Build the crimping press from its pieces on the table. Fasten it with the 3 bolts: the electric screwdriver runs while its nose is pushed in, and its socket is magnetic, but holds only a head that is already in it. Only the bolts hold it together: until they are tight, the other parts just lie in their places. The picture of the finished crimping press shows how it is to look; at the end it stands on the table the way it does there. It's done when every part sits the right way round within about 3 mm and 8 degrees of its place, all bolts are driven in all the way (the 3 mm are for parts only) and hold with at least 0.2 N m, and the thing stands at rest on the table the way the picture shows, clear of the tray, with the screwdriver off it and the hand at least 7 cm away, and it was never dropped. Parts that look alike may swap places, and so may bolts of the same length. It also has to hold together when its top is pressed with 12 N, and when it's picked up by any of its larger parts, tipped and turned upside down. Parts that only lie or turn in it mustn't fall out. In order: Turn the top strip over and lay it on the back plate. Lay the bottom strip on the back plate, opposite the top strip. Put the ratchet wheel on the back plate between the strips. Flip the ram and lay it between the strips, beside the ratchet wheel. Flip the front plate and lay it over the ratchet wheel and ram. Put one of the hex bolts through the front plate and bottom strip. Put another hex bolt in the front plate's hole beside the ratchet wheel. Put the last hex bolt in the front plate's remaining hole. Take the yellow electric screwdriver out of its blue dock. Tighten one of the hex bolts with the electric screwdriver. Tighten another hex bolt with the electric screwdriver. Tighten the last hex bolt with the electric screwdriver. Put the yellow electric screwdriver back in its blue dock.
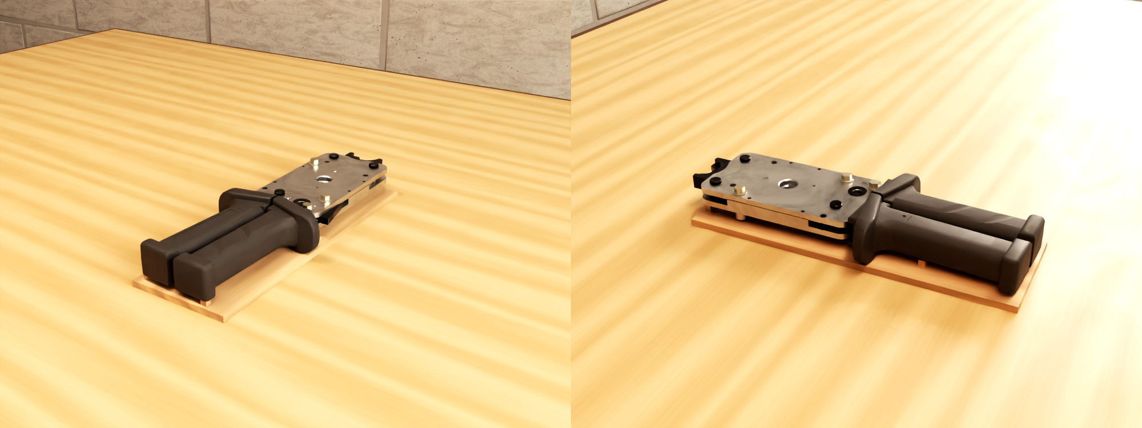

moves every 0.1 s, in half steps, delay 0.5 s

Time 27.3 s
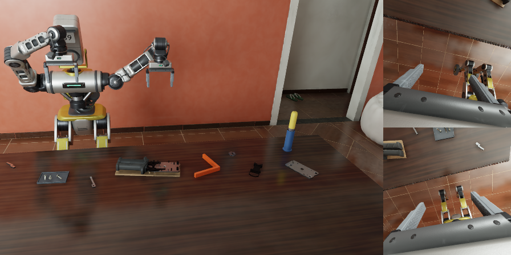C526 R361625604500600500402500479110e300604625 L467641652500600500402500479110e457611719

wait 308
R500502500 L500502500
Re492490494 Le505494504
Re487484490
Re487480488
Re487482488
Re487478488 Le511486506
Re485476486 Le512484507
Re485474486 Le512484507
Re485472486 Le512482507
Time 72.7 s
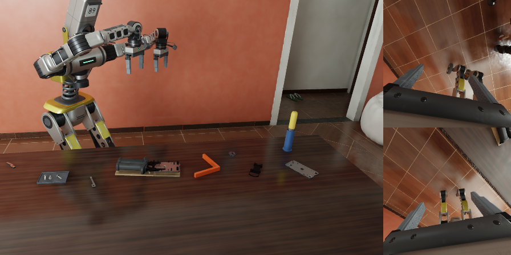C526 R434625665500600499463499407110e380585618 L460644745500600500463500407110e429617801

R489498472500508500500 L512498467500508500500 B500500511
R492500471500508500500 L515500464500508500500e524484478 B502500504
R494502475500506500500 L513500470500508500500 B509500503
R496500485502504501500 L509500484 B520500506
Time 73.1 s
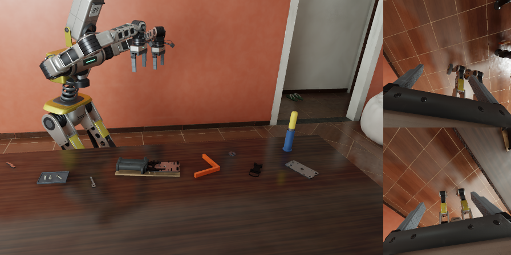C526 R438626673500600500471500404110e391585620 L456644755500600499471499404110e417616810

R502500497 L504502498 B531500510
R505502506500498500500 L500502507500498500500 B540501514
R504502511 L496500512500496500500 B548501517
R504500511500498500500 L496500512 B556501519
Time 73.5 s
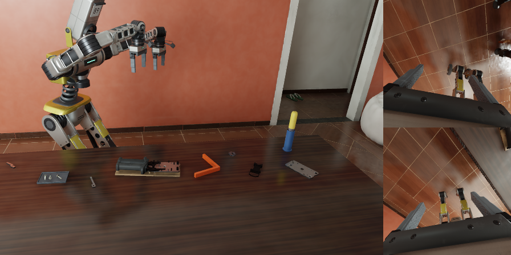C526 R437625670500600499469500405110e391585617 L457644751500600500469499405110e419614808

R505500506 L497502508 B562501521
R505502504499498502500 L496502505502498501500 B566501522
R502502504 L496502505 B568501523
R500500503500498500500 L499500504500498500500 B568502523
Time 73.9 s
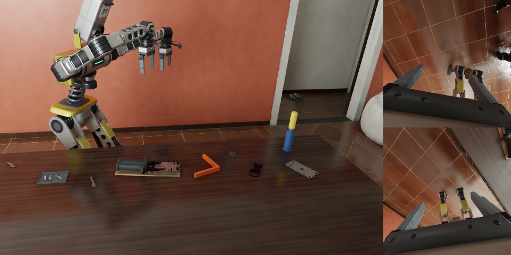C526 R451625669500600500472500404110e404585613 L469644751500600500471500404110e428613806

R500500503 L499500504 B567502523
B565501522
R500500500 L500500500 B561501521
R499500494 L501500496 B556501519
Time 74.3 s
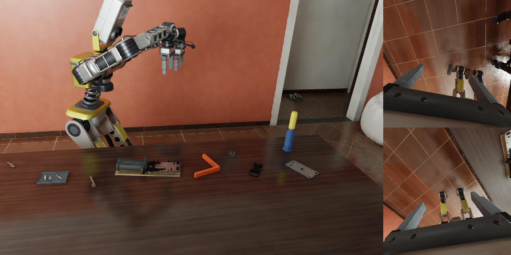C526 R479625669500600499479499402110e435585611 L490644752500600500479500402110e444614804

R498500496500502500500 L504500495500502500500 B548501517
R498500496 L504500495 B540501514
R498498493500502500500 L503498492500502500500 B530500510
R497498490500502500500 L504498491500504500500 B520500507
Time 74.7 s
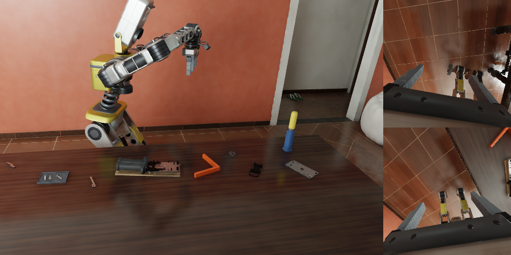C526 R509625670500600500486500401110e469585610 L514644754500600500486500401110e464614803

R496498489500504500500 L507498488 B510500503
R494498491 L506500489
R496500492 L504500491500502500500
R498500493501502498500
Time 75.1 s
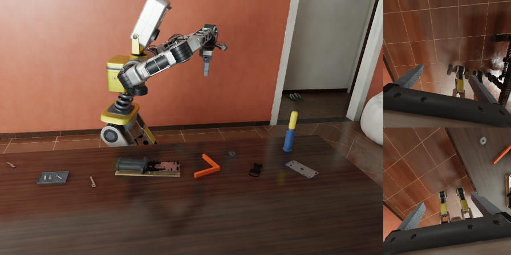C526 R529626671500600500490500400110e493585609 L531644755500600500490500400110e480614802

L502500497
hold
hold
R500500500
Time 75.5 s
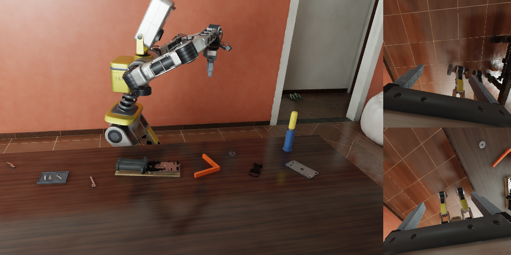C526 R532625669500600500489500401110e499585607 L536644753499600500489500401110e487613800

hold
hold
hold
hold
hold
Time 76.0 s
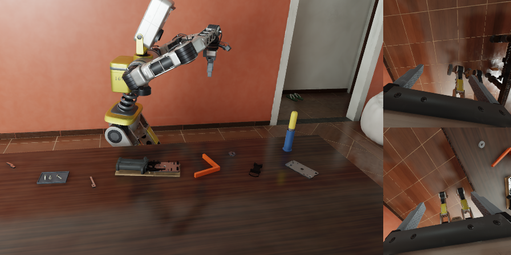C526 R532625669500600500488500401110e499585606 L536644752499600500488500401110e487613800

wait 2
B500500498
R500500497 L504500495 B502500493
R498500489500504500500 L510500487500504500500 B504500484
R498500479500506500500 L514500478500506500500 B507500475
R498500473500508500500 L516500472500508500500 B509500467
R495500474500508500500 L516500472500508500500 B510500460
R494500475500506500500 L515502474500506500500 B512499453
R492500477500506500500 L512500471500506500500 B514499446
R492500477500506500500 L512500471500506500500 B516499439
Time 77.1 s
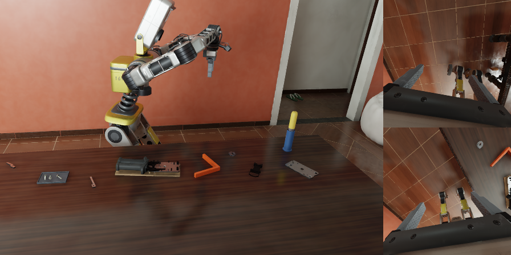C526 R532625666500600500485500401110e498585604 L539644749499600500485500401110e492613798

R493500480500506500500 L509500474500506500500 B517499433
R490500483500506500500 L507500478500506500500 B518499429
R491500486500506500500 L504500478500506500500 B519499425
R492500487 L503500482501504498500 B521498421
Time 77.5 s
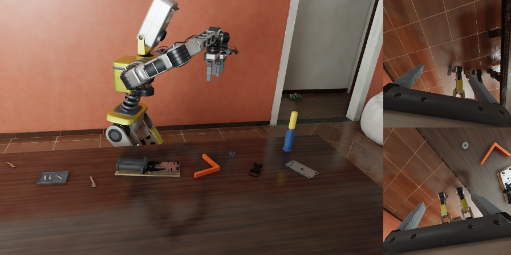C526 R532625648500600500469500405110e490585591 L553644730499600500469499405110e513611785

R493500490500504500500 L502500484501504498500 B522498418
R492500491 L501500486 B522498417
R494500495 L498500489500502500500 B521499416
R497498498500502500500 B521499416
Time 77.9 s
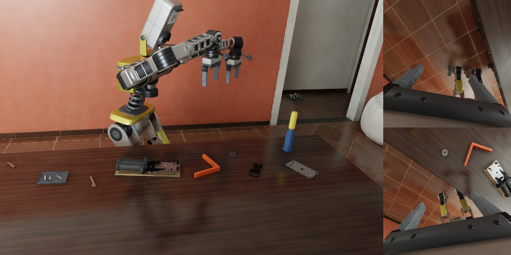C526 R529625624501600500447500415110e476586577 L568644698499600500447499415110e542610761

B521498417
R500500500 B521498419
R502500501 L500500503 B520498421
R505500504500498500500 L501500508 B520499425
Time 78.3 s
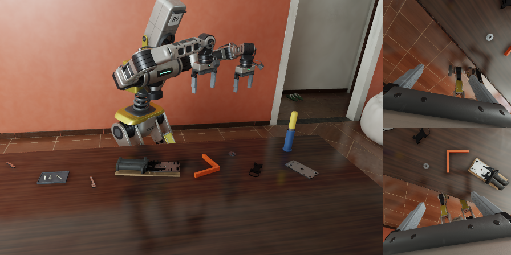C526 R519626598501600500426501433110e456586565 L577645659499600501426500433110e568610727

R508500506500496500500 L504500511499498502500 B519499429
R512500504502496501500 L508500513499496502500 B517499434
R514500505500496500500 L508500516500496500500 B515499440
R514500505499496502500 L510498520498494499500 B514499446
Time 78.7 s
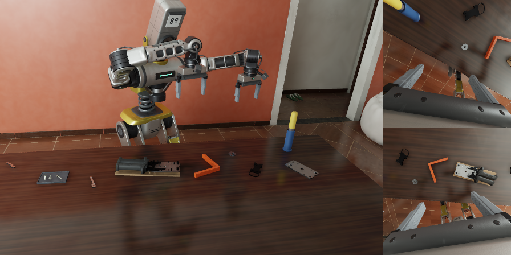C526 R504625577501600500411501454110e435586561 L575644621500600501412500453110e583610689

R518500506499494502500 L513498520498494499500 B512500453
R520500503500494500500 L516500519500494500500 B510500460
R522500504500494500500e519494504 L518500523500494500500 B508500468
R522500507500494500500 L516500525500494500500 B506500476
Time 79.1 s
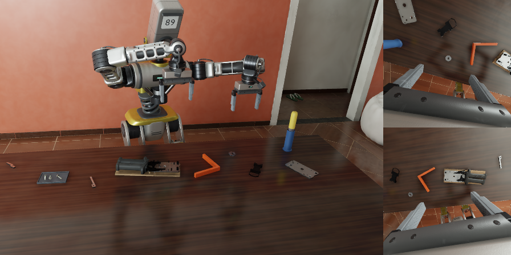C526 R489625563501600500404501472110e419586561 L568645592499600501404499472110e590610657

R525500506500492500500 L519500524500492500500 B504500484
R526498505500492500500 L521498526500492500500
R525500504500492500500 L521498526500492500500
R521500506500494500500 L518500523500494500500
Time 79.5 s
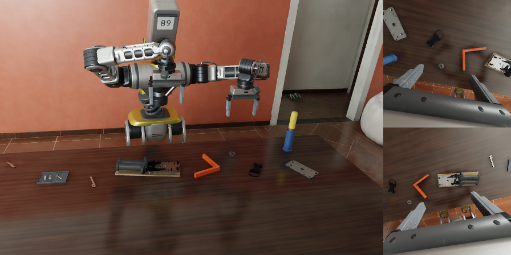C526 R481625555500600500402500482110e411586563 L562645576500600501402500482110e591611638

R515500504500496500500 L511500516
L504500505
hold
hold
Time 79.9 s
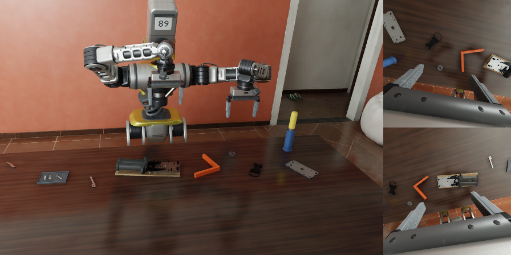C526 R481625553500600500402500482110e411585565 L562644574500600501402500482110e593613635

hold
L500502500500498500500
hold
L500500500
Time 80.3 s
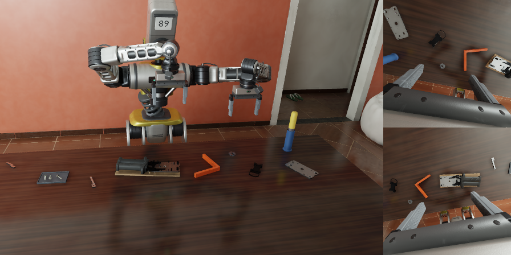C526 R484625554500600500402500479110e415585565 L565644578500600500402500479110e594614639

hold
hold
hold
hold
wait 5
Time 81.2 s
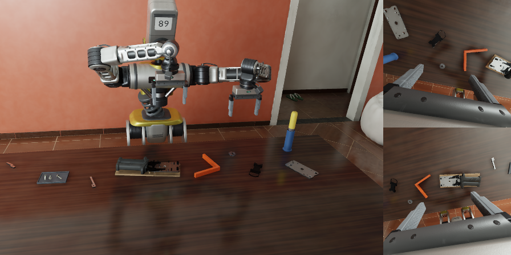C526 R484625554500600500402500479110e415585565 L565644578500600500402500478110e593614639

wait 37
R498500499500500500460
R479508502500498500460
R455518504500494500460
R428526503500490500475
R409532501500488500500
R400534500500488500500e400526507
R397532497500486500500
R396532499502486501500
R396532502502486501500
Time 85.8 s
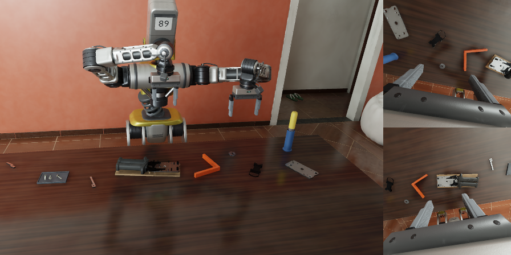C526 R478628555500600500403500476070e410587564 L565644578500600500402500478110e594614639

R396532502500488500500
R396530502500488500500e410536547
R393528502500486503500
R394528505500486503500
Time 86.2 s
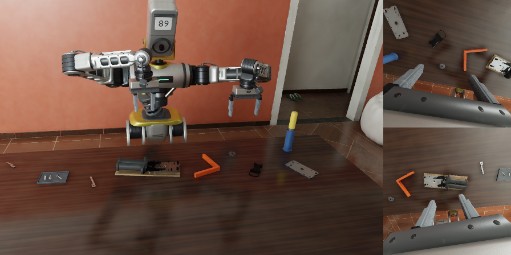C526 R456635554501600500406500466056e389593565 L565644578500600500402500478110e593614639

R394530505502486501500
R394530505500486500500
R395528506499488502500
R395526506500488503500
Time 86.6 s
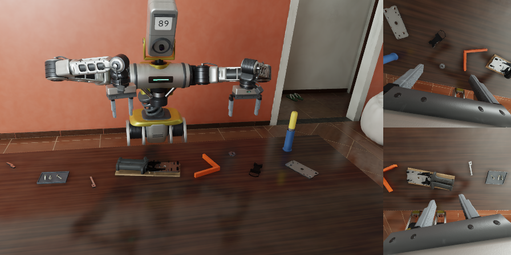C526 R434642555501600500410501457056e368601573 L565644578500600500402500478110e594614639

R395526503502486501500
R393528499500486500500
R392530501499486502500
R395530503499486502500
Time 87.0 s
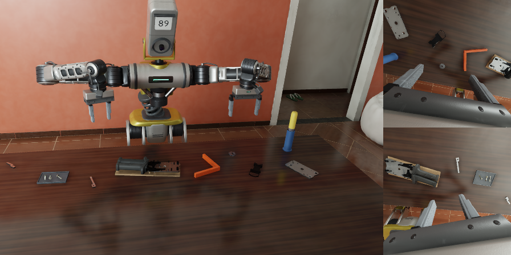C526 R411648556501600500415501448056e351611587 L565644578500600500402500478110e594613639

R396528505499488502500e486530565
R396526505500488500500
R398530503502486501500
R398536503500486503500e498518543
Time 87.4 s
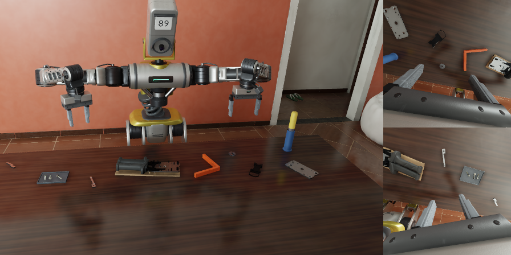C526 R388654556501600500420501440056e342620605 L565644578500600500402500478110e594613639

R400538503499486502500
R399538501499486502500
R399538501499486502500
R400540503499486502500e502508514
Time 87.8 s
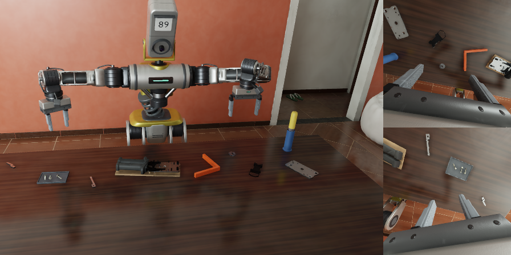C526 R366660558501600500426501433056e338626619 L565644578500600500402500478110e593614639

R402542504499486502500
R404546501499486502500
R406552502500486500500
R408556499500486500500
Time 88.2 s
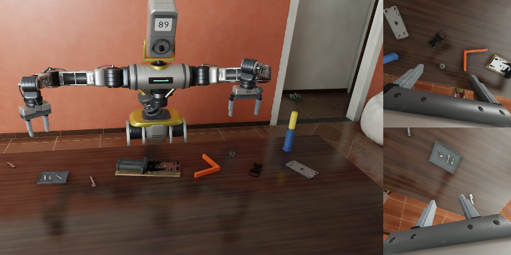C526 R344668558500600500433501425056e338629627 L565644578500600500402500478110e593614639

R418566499499488502500
R434572498498488503500
R458566499499490502500e501502476
R482554497499492502500
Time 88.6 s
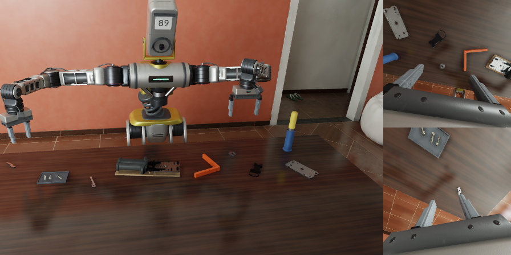C526 R323678559500600500441501419056e338630630 L565645578500600501402500478110e594613639

R495534496
hold
hold
hold
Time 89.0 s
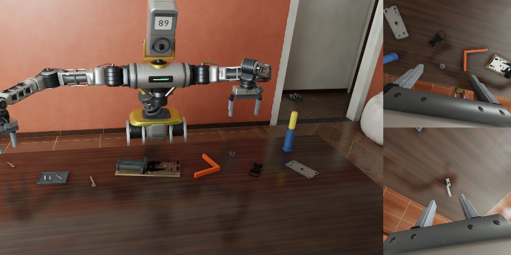C526 R307692560500600500449501414056e338628625 L565644578500600500402500478110e594613639

hold
hold
hold
hold
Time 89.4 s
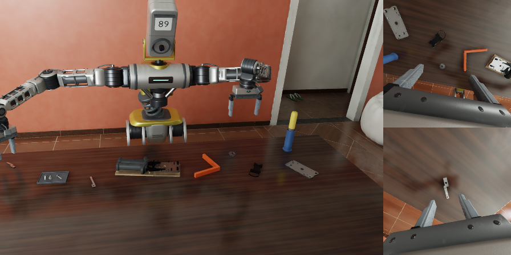C526 R306698559500600500451500413056e338628622 L565644578500600500402500478110e593614639

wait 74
R500510500500500500462
R501528498
R501540498
R503544500
R502538501
R500528500
R498516499
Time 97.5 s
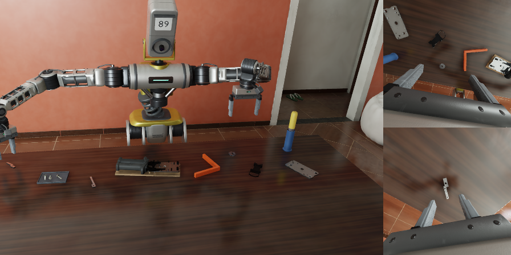C526 R306699559500600500451500413048e338628622 L565644578500600500402500478110e593614639

hold
R499502502500500500482
hold
hold
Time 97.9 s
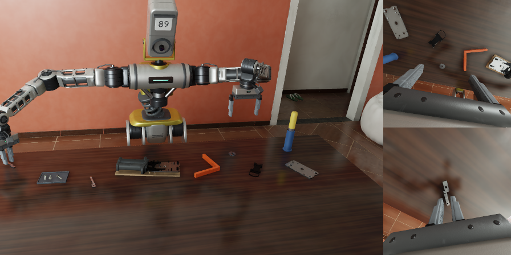C526 R306707559500600500451500413018e339628619 L565644578500600500402500478110e593614639

hold
hold
hold
hold
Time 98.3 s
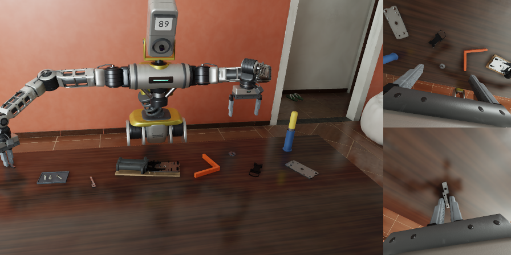C526 R306709559500600500451500413005e339628618 L565644578500600500402500478110e593614639

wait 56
L498500499500502500460
R499488502 L482502494501510508460
R499468502501502498500 L463504490502520517460
R509446502500514493500 L455504486500526523460
R523434502498526486500 L453504482499528524463
R540434500499532482500 L454504481499528524500
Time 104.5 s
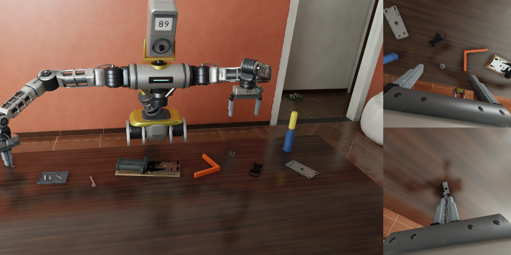C526 R306709559500600500451500413005e339628618 L565644578500600500402500478110e593614639

R554442495502532481500 L453506482496528525500
R563448492503534482500 L454506481495528526500
R568450493504534481500 L454506481495528526500
R572456494506534479500 L453504480494528525500e494502481
